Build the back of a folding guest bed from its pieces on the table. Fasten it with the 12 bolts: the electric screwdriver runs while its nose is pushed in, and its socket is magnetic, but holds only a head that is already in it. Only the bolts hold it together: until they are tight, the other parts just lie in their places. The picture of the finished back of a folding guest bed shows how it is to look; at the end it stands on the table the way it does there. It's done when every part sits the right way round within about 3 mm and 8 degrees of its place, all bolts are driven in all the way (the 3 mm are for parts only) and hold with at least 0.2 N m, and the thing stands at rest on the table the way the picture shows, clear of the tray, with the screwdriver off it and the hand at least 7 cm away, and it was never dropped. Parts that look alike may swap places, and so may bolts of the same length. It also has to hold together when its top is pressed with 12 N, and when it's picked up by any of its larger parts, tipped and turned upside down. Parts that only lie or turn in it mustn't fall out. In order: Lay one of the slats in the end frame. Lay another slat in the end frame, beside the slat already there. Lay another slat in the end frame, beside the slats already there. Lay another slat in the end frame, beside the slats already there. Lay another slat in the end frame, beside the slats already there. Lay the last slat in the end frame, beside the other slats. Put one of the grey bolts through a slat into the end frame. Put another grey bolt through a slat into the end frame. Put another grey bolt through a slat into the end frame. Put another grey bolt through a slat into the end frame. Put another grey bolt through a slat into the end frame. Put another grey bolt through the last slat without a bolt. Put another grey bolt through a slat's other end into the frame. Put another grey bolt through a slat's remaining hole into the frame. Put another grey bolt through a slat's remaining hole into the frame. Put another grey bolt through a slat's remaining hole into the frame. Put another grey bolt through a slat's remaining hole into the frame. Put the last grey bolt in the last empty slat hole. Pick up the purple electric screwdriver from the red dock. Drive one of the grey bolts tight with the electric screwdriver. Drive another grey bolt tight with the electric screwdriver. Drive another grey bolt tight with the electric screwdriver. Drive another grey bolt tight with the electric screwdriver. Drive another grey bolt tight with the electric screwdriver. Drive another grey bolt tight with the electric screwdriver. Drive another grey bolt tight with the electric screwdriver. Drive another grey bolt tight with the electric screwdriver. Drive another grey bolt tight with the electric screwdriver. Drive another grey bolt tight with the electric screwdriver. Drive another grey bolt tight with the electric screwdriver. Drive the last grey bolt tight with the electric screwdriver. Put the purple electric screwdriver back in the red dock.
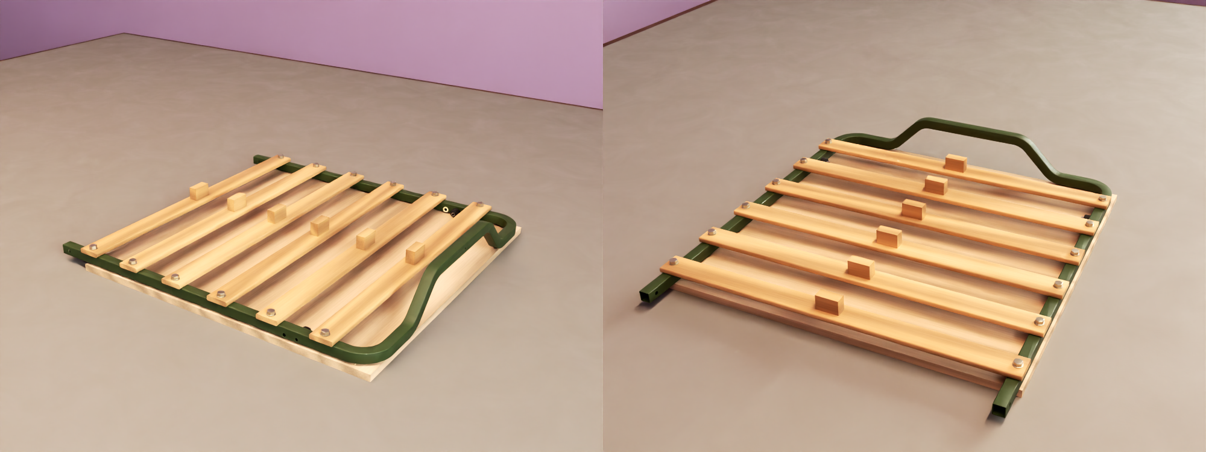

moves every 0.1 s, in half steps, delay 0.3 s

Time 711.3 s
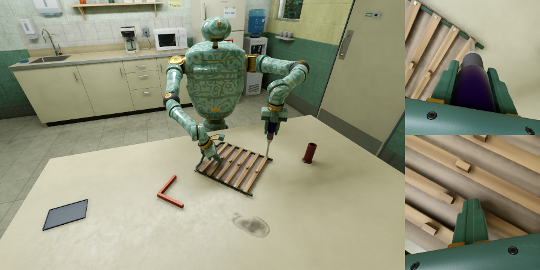C534 R519667440551586506511501401000e455607498 L579632450501600500596499471036e623574506

L500506500500536502500
L500504500500536500500
L500506500500536500500
L500506500500538500500
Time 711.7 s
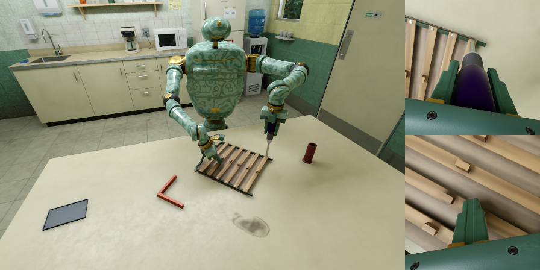C534 R519667440551586506511501401000e455607498 L579632450500600500584500446036e623576506

L500506500500538500500
L500508500500536500500
L500506500500536500500
L500506500500534500500
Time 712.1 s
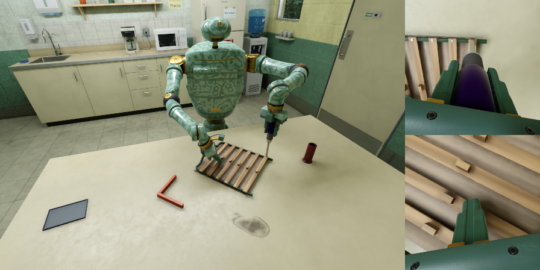C534 R519667440551586506511501401000e455607498 L579632450501600500566500424036e623577506

L502506500500522500500
hold
hold
hold
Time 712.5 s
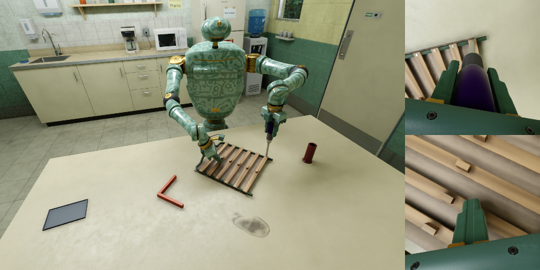C534 R519667440551586506511501401000e455607498 L579633450501600500547500412036e623579506

L500506500
hold
hold
hold
